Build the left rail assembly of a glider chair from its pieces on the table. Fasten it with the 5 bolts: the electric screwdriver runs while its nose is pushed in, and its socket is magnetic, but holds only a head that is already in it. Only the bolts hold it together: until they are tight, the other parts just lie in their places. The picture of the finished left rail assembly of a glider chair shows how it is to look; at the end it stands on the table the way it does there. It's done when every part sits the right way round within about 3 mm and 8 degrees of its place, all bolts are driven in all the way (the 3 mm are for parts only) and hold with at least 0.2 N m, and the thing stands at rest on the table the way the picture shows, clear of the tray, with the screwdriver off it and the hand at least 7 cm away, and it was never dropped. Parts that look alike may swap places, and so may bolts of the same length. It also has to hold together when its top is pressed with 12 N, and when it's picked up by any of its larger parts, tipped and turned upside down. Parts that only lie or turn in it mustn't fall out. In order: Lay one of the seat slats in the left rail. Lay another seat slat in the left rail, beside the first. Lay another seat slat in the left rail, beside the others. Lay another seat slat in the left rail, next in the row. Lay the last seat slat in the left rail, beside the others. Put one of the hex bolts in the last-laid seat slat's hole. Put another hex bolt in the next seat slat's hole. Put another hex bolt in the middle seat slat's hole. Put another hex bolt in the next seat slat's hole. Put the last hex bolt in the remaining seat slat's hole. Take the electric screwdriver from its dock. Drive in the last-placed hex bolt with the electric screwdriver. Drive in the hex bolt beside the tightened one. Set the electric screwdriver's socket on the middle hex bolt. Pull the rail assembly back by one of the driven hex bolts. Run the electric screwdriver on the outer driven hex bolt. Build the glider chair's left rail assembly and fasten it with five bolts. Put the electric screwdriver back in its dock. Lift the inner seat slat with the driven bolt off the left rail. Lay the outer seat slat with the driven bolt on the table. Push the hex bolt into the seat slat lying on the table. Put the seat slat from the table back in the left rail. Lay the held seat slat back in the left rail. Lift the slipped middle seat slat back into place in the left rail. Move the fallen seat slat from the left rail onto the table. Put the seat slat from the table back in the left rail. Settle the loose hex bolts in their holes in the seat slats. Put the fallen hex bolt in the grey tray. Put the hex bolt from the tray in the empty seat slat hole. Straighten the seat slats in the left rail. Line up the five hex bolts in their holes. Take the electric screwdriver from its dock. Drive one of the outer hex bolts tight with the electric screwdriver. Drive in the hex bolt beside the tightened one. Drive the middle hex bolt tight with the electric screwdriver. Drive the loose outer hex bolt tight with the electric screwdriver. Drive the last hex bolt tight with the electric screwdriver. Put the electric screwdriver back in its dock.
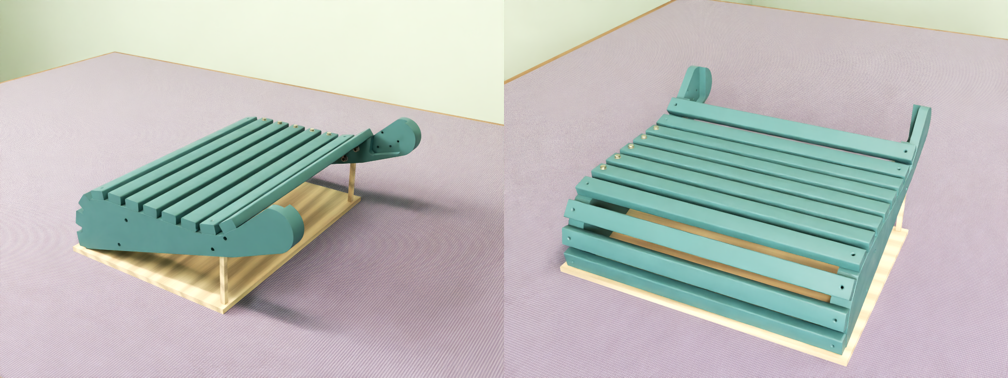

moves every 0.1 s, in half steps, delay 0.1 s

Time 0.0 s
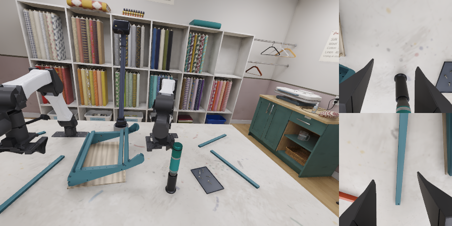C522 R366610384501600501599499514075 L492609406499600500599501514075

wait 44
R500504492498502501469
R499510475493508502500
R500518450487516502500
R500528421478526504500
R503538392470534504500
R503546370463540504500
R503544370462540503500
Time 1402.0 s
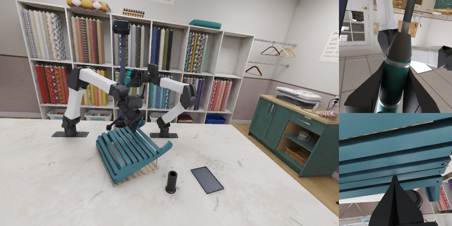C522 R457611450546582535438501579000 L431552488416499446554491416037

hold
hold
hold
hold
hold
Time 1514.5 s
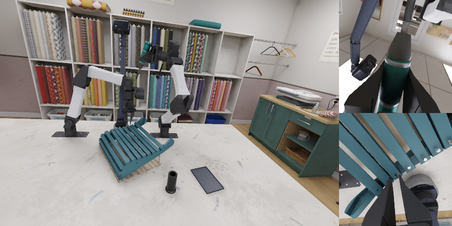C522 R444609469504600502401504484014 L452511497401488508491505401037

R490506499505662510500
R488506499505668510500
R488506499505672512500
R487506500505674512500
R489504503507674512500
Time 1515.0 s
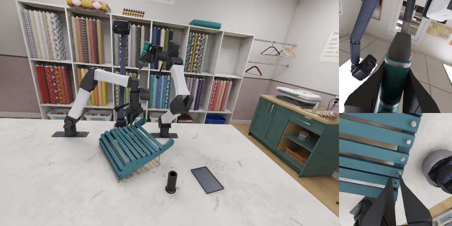C522 R445609468503600503416501555014 L452511497401488508491505401037

R490504505507674510500
R492502506507674510500
R493496508508672507500
R495488509508672502500
R499488510508672502500
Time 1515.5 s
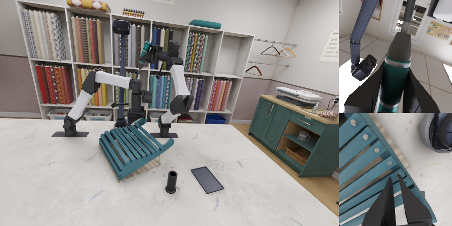C522 R443609467503600503486497599014 L452511497401488508491505401037

R499488510508672502500
R499488510508672502500
R503484509506672500500
R508486509506672500500
R510488507506672500500
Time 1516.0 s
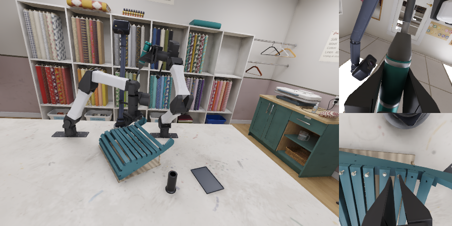C522 R442609467502600503565496576014 L452511497401488508491505401037

R513490504506674500500
R514490502506672500500
R515490505505658497500
R517490507505636497500
R517490507504604495500
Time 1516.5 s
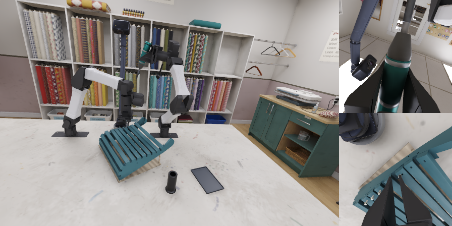C522 R441609468501600503600499502014 L452511497401488508491505401037

hold
hold
hold
hold
hold
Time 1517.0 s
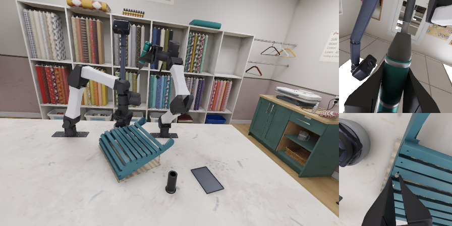C522 R442609469502600503592499461014 L452511497401488508491505401037

hold
hold
hold
hold
hold
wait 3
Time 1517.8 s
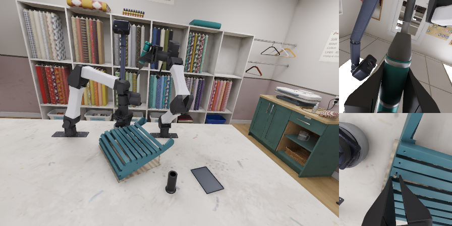C522 R443609468503600503591499458014 L452511497401488508491505401037

hold
R500494506499500496500
R499496502497500495500
R499500502497500497500
R499504502
R499504502
R502504501
hold
R502500501
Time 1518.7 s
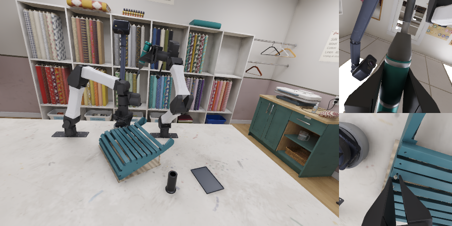C522 R443610469502600503591499458014 L452511497401488508491505401037

hold
hold
R499500502497502497486
hold
hold
hold
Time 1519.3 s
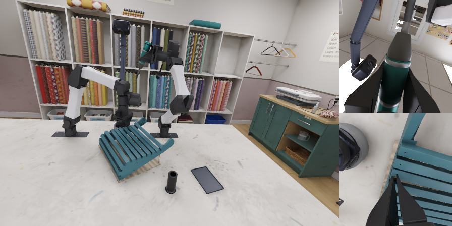C522 R443611469503600503591499458005 L452511497401488508491505401037

hold
hold
R500500500497500497500
R502502499497496497500
R506508495496490499500
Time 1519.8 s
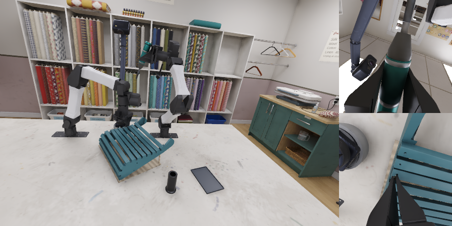C522 R443611469503600503591499458004 L452511497401488508491505401037

R506510493498482501500
R503510490498476501500
R503508490497470503500
R503508490497464503500
R503508490497462503500
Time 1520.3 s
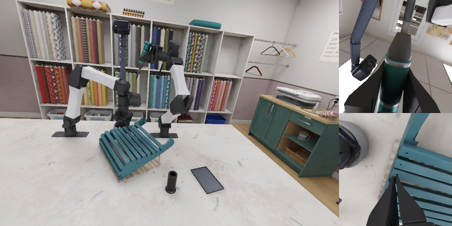C522 R443611468503600503592499462004 L452511497401488508491505401037

R505508491496460501500
R505508491496460501500
R505508491496460499500
R504508493496460501500
R504508493496460501500
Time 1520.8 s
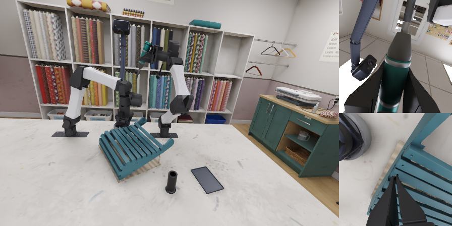C522 R443611468502600503598499478005 L452511497401488508491505401037

R504510495496460501500
R504510495496460501500
R504510495498460501500
R503510497498460501500
R502508499498460501500
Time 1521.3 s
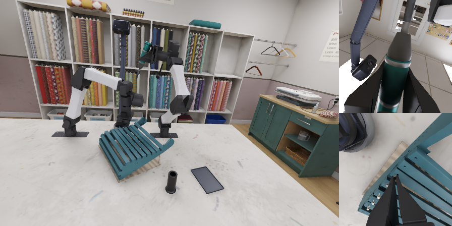C522 R443611468502600503600498495005 L452511497401488508491505401037

R504508501498458501500
R504508501498460501500
R504510501498460501500
R504510501498460501500
R504510501498460501500
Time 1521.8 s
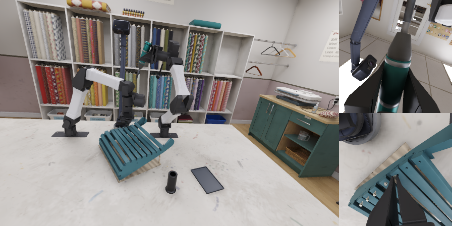C522 R443611468502600503599498513005 L452511497401488508491505401037

R504510501498460501500
R504510501498462501500
R503510503498462501500
R503510503498462501500
R503510503498462501500
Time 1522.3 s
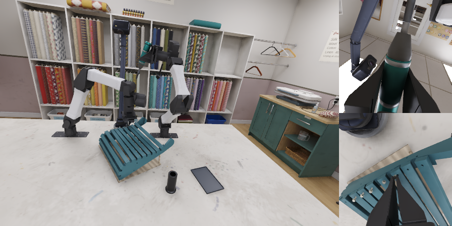C522 R443611468502600503595497530005 L452511497401488508491505401037

R501510502498462501500
R501510502498462501500
R501510502497462503500
R501510502497462503500
R503510503497462503500
